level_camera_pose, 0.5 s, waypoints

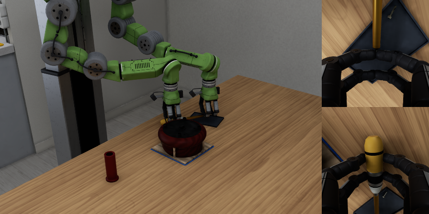R 13 849 1625, 0 100 -1, -27 1 96, 22, tips 19 -20 145, 18 18 144, -18 18 145, -18 -20 145. L 180 858 1672, 0 100 0, -27 0 96, 0, tips 18 7 130, 18 -6 130, -18 -5 129, -18 6 129. Base. Camera 883, -2 43 90, 100 4 0
R503712656500600499473501596022t500500500i500500500m500500500r500500500 L545715668500600500473500596000t500500500i500500500m500500500r500500500 B500500500

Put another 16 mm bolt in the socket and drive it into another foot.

R503712656500600499473501596008t499527487i500464480m501462478r501540476 L543715667500600500473500596001t500491493i500512493m500510494r500490494
